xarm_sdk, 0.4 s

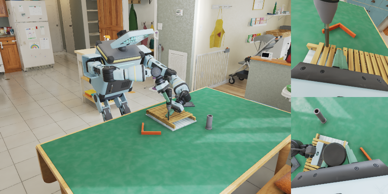R 694 -5 211, 46 22 -86, 43 -90 0, 36. L 651 23 60, -4 -85 -53, -100 4 0, 0. Base. Camera 1716 -1017 804, -73 57 -37, 62 78 0
right.set_servo_cartesian([693.8, -4.7, 210.7, -179.9, -30.5, 25.2])
right.set_gripper_position(282)
left.set_servo_cartesian([651.1, 23.0, 60.4, -179.7, -58.1, -92.8])
left.set_gripper_position(0)
base.move(0.0, 0.0, 0.0)

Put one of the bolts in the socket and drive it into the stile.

right.set_servo_cartesian([694.1, -4.9, 201.8, -179.7, -30.3, 25.1])
right.set_gripper_position(204)
left.set_servo_cartesian([651.2, 23.0, 59.6, -179.7, -58.0, -92.8])
base.move(-0.1, 0.1, 0.0)
